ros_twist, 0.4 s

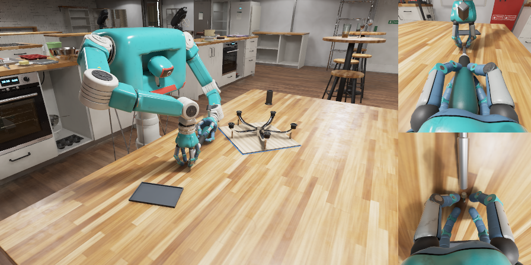R 425 -218 15, 0 0 -100, 86 -50 0, 28, tips 0 -21 123, 21 0 123, 0 21 123, -20 0 123. L 375 -36 39, 25 -95 -18, -65 -30 70, 24, tips 0 16 122, 15 0 122, 0 -22 122, -21 0 122. Base. Camera 930 -887 512, -51 76 -41, 83 56 0

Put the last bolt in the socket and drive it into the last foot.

right_twist: {linear: {x: 0.000, y: 0.000, z: 0.000}, angular: {x: 0.00, y: 0.00, z: 0.00}}
right_gripper: {position: 0.028}
right_thumb: {thumb_x: 0.000, thumb_y: 0.000, thumb_z: 0.000}
right_index: {index_x: 0.000, index_y: 0.000, index_z: 0.000}
right_middle: {middle_x: 0.000, middle_y: 0.000, middle_z: 0.000}
right_ring: {ring_x: 0.000, ring_y: 0.000, ring_z: 0.000}
left_twist: {linear: {x: 0.001, y: 0.000, z: 0.007}, angular: {x: 0.00, y: 0.00, z: 0.00}}
left_gripper: {position: 0.009}
left_thumb: {thumb_x: 0.000, thumb_y: 0.000, thumb_z: 0.000}
left_index: {index_x: 0.000, index_y: 0.000, index_z: 0.000}
left_middle: {middle_x: 0.000, middle_y: 0.000, middle_z: 0.000}
left_ring: {ring_x: 0.000, ring_y: 0.000, ring_z: 0.000}
cmd_vel: {linear: {x: 0.000, y: 0.000}, angular: {z: 0.000}}
